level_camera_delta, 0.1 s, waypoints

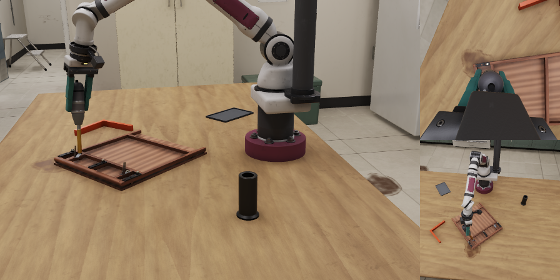R -368 345 1302, -22 97 8, 80 13 59, 36. Camera 1254, -1 33 95, 100 2 0

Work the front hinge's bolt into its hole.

R500499500499510499464
